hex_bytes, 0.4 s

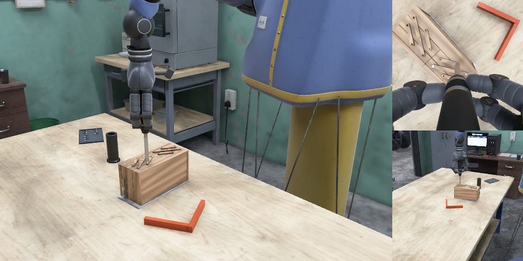R -141 358 956, 0 100 2, 6 2 -100, 16, tips 0 -24 158, 15 18 159, -15 12 159. Base. Camera 593, 0 37 93, 100 0 0

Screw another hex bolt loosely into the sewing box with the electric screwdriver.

7FD80A81B800800800FD6800800800800800800800800800800800800
